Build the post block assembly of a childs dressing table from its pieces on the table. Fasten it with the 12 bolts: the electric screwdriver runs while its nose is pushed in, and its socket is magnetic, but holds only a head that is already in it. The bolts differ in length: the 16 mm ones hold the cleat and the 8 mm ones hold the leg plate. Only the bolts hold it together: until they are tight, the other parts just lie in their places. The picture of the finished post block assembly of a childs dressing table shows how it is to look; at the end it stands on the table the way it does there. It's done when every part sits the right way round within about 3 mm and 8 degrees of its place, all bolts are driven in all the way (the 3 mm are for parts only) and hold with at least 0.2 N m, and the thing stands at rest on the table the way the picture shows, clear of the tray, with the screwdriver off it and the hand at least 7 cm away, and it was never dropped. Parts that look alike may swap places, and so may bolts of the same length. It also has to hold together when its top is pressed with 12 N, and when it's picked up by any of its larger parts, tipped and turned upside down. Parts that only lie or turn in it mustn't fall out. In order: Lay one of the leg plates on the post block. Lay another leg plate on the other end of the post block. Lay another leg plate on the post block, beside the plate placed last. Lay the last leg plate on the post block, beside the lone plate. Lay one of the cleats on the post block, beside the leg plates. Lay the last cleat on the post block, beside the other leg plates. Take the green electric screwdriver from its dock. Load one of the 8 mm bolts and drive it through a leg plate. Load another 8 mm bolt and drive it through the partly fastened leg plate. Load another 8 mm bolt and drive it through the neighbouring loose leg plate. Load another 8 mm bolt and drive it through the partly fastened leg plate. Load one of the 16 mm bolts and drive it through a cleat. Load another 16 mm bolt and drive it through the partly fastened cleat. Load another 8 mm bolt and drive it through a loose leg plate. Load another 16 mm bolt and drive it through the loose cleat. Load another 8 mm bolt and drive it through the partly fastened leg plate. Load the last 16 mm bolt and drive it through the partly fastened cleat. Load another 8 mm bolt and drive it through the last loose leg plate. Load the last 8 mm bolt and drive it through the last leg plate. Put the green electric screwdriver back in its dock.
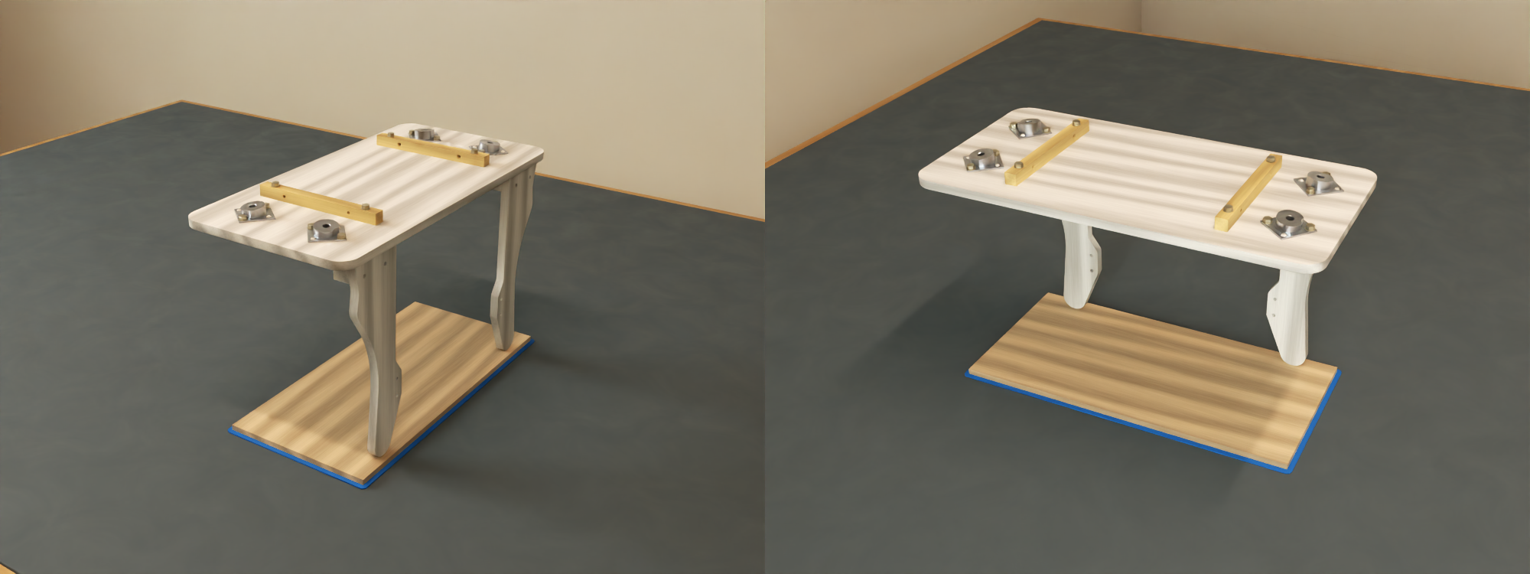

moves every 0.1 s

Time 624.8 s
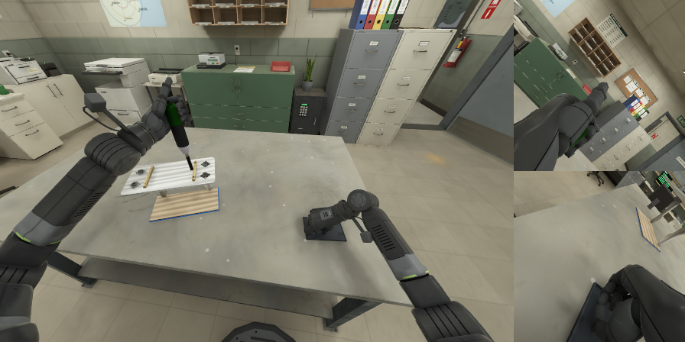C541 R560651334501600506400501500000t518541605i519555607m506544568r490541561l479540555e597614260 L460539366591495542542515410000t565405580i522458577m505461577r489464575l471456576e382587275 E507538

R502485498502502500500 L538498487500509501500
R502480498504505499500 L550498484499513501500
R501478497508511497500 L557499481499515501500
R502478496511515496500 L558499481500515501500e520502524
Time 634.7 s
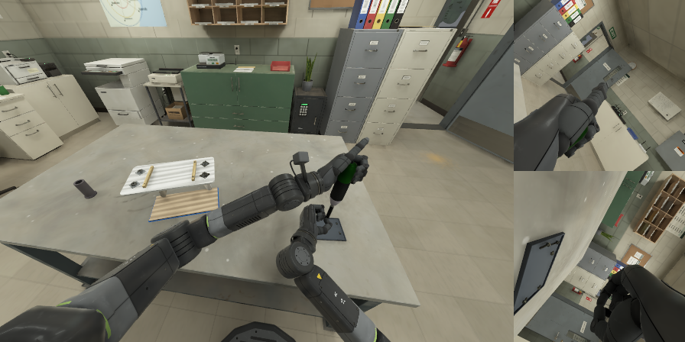C541 R561621329593522528471503596000t518541606i519555608m506544568r490541561l479540555e574630242 L572566325593496464465514407000t565405580i522459577m505461577r489464575l471456576e450603302 E507538

L500499501501494501500
L501499501500494501500
Rt500501499 L500498499
L499498496500504500500
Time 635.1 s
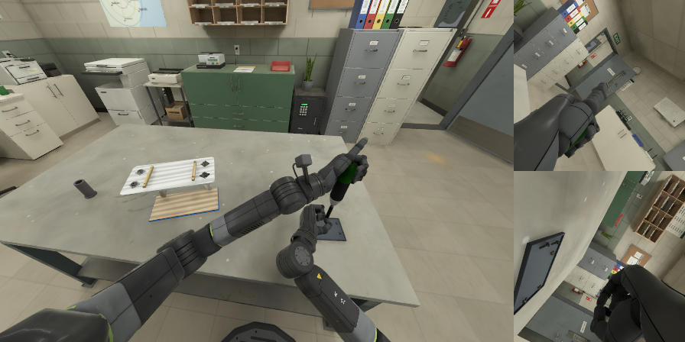C541 R561621329593522528471503596000t518541606i519555608m506544568r490541561l479540555e574630243 L572566326595497470471514406000t565405580i522459577m505461577r489464575l471456576e453608297 E507538

L497498495500510500500
L496498496500510500500
L497498498500507500500
L500499498500500500500
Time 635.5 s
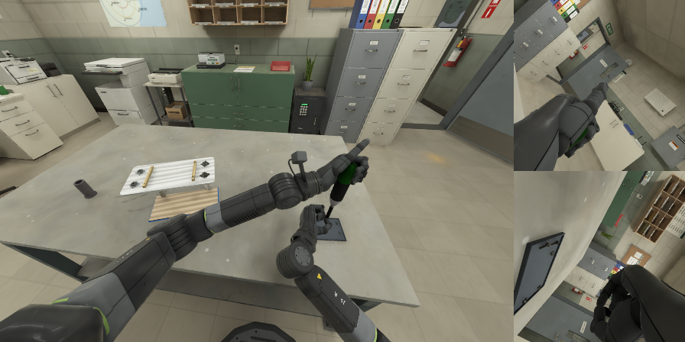C541 R561621329593522528471503596000t518541606i519554608m506544568r490541561l479540555e574630242 L571566324591496459460515409000t565405580i522459577m505461577r489464575l471456576e447599305 E507538

L500498500500495501500
L500497500500495501500
L500495500500497500500
L499496500
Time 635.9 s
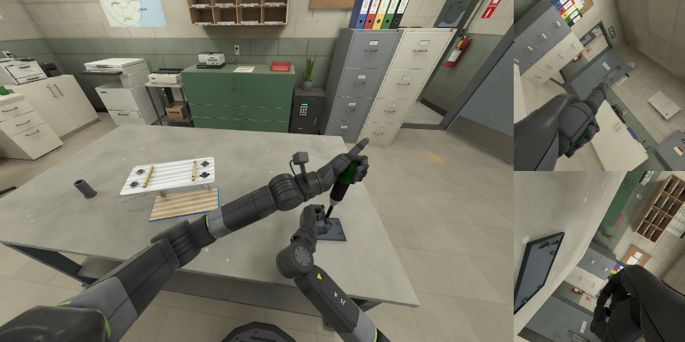C541 R561621329593522528471503596000t518541606i519554608m506544568r490541561l479540555e574630243 L572566325593497464465515408000t565405580i522459577m505461577r489464575l471456576e450604301 E507538

hold
L499497499
hold
hold
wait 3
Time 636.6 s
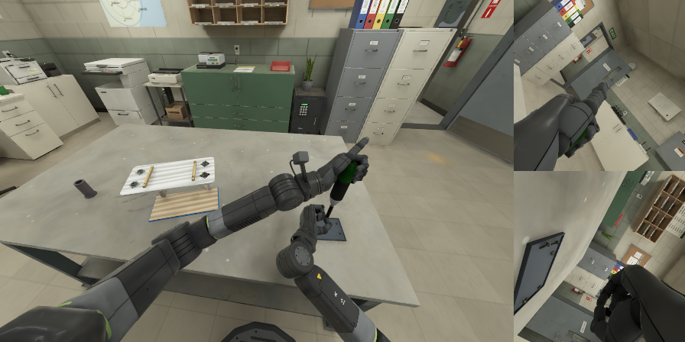C541 R561621329593522528471503596000t518541606i519554607m506544568r490541561l479540555e574630242 L572565325593496464465515407000t565405580i522459577m505461577r489464575l471456576e450604301 E507538

L499497499
L499496499
L499494499
L500492499
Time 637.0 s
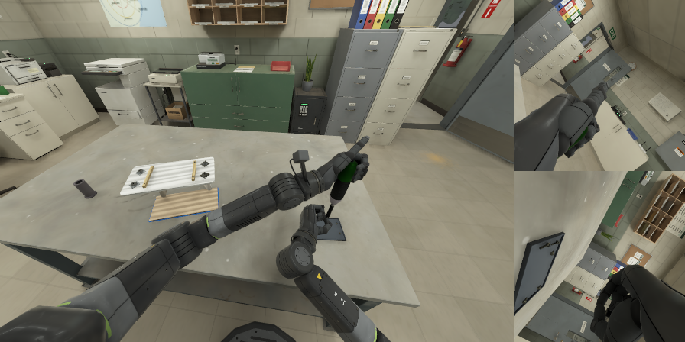C541 R561621329593522528471503596000t518542605i519554607m506544568r490541561l479540555e574630242 L572564325593496464465514407000t565405580i522459577m505461577r489464575l471456576e450604301 E507538

L499498499
hold
hold
hold
hold
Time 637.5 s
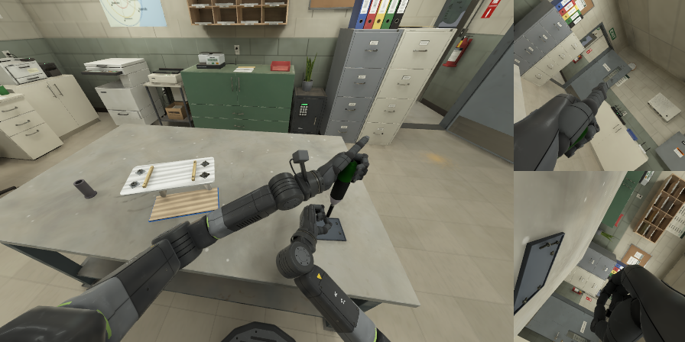C541 R561621329593522528471503596000t518542605i519554607m506544568r490541561l479540555e574630242 L572564325593496464465514407000t565405580i522459577m505461577r489464575l471456576e450604301 E507538

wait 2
L500496498
L500494498501500501500
L500492498
L500492499
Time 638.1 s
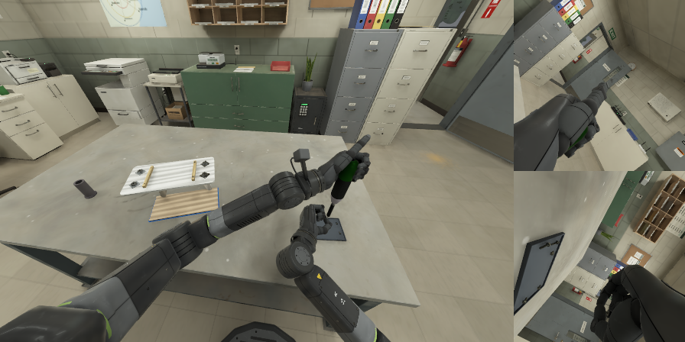C541 R561621329593522528471503596000t518542605i519554607m506544568r490541561l479540555e574630242 L572563325593496464465515407000t565405580i522459577m505461577r489464575l471456576e451604301 E507538

L500494499
hold
hold
hold
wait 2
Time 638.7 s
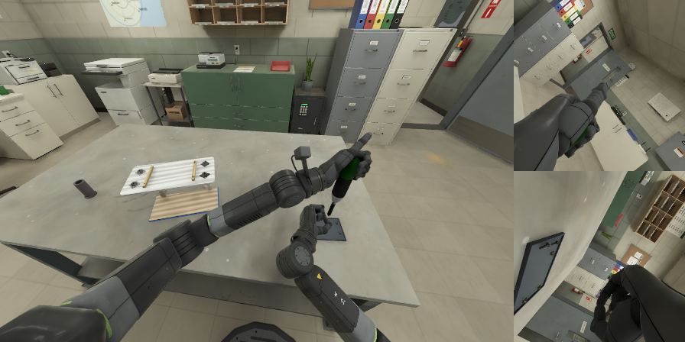C541 R561621329593522528471503596000t518542605i519554607m506544568r490541561l479540555e574630242 L572562325593496464465515407000t565405580i522459577m505461577r489464575l471456576e451603302 E507538

hold
hold
hold
hold
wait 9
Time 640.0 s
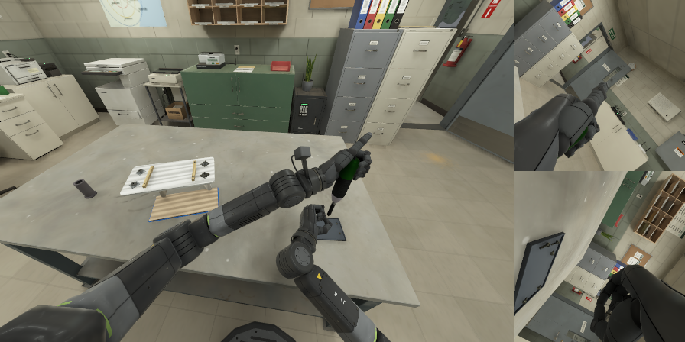C541 R561621329593522528471503596000t518542605i519554607m506544568r490541561l479540555e574630242 L572562325593496464465515407000t565405580i522459577m505461577r489464575l471456576e451603302 E507538

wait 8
Rm500500501r500500501
Rt500498500i500501500m500500502l500500501
Rt500494501i500504500m500499503r500499503l500499502
Rt500492501i499506500m500499504r500498504l500499504
Rm500500502l500499503
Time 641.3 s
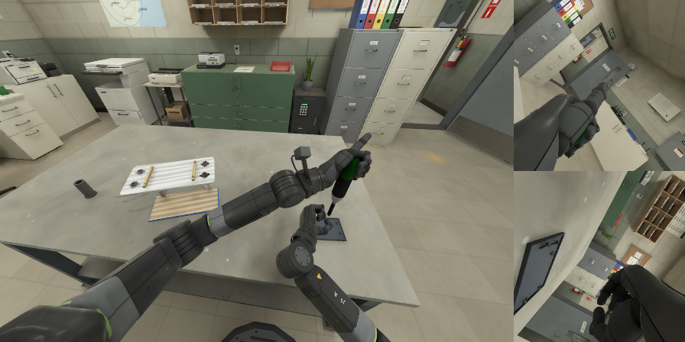C541 R561621329593522528471503596000t518537606i519558607m506543572r490540564l479539558e574630242 L572562325593496464465515407000t565405580i522459577m505461577r489464575l471456576e451603302 E507538

Rm500500502r500500502
Rm500501502 L499497499
L499496499
R498499499t500496500i500503500 L499493499
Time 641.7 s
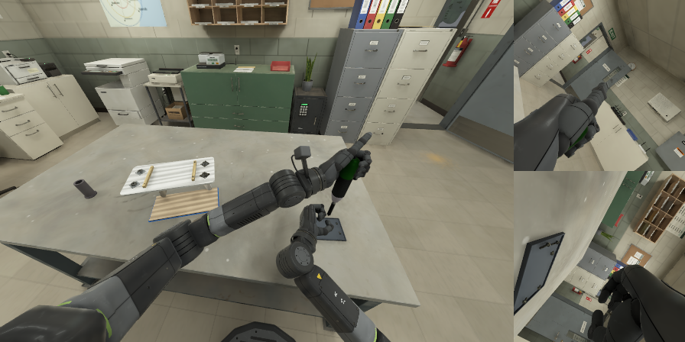C541 R561621329593522528471503596003t518534606i518561607m506543574r490540566l479539559e574630242 L572562325593496464465515407000t565405580i522459577m505461577r489464575l471456576e451603302 E507538

R495498498t499491501i499509500 L499487500
R491497496500500501500t498487500i498513500 L500479503
R488497495498499505500t498486502i497516503 L501467507501500501500
R486498495496498510500t498485509i498517511 L500458511
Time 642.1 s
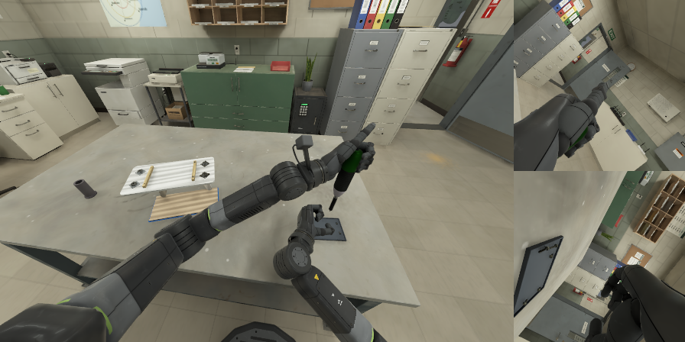C541 R558621328593524528470503595023t516520607i516574609m506544575r490540566l479539559e572631242 L572555326593496464465515407000t565405580i522459577m505461577r489464575l471456576e453599305 E507538

R491501497493497519500t499485515i499515515e499499505 L495453514501499501500
R497504498490496526500t500488513e507497507 L487458515500497501500
R503506500488495531500 L473468515500494501500
R505507500486494534500e508498502 L459481512500492501500e474500502
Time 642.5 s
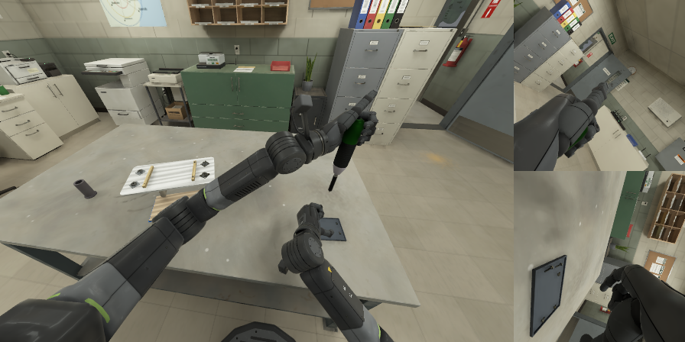C541 R556624327579555528464505593047t515504623i515590623m506544575r490540566l479539559e572630244 L568539332595497468468515406000t565405580i522459577m505461577r489464575l471456576e452590310 E507538

R504508500485495535500e512496506 L447491511501491501500
R502508501483495534500e513494511 L441496510501490500500
R499509501480497531500 L440499511501489500500
R497509501477497529500e504491521 L441500510500489500500
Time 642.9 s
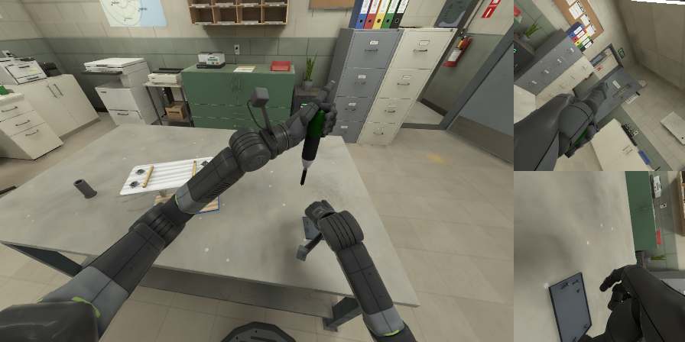C541 R557629327544589514456507590047t515504623i515589624m506544575r490540566l479539559e576629247 L547538338598497481482515403000t565405580i522459577m505461577r489464575l471456576e437594307 E507538

R494510500476498526500e505489524 L441500509500490501500
R494512500477498522500e509488522 L441500508500490501500
R495516499481498517500e509491514 L440500509501489501500
R497518499487499511500 L440500510501489500500
